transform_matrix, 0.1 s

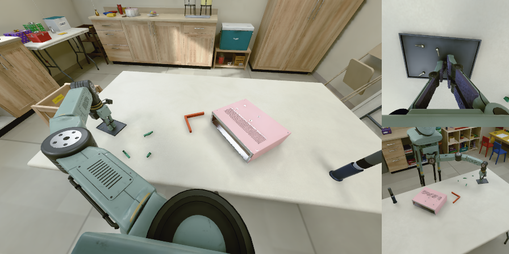R 660 541 20, 0 0 -100, -21 -98 0, 6. Base. Camera 233 10 575, 65 9 -75, 13 -99 0
matrix: 0.977 -0.215 0.001 0.660 -0.215 -0.977 -0.002 0.541 0.002 0.001 -1.000 0.020; gripper: 0.006
base: 0.000 0.000 0.000

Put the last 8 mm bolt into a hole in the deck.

matrix: 0.977 -0.215 0.001 0.660 -0.215 -0.977 -0.002 0.539 0.001 0.002 -1.000 0.027; gripper: 0.004
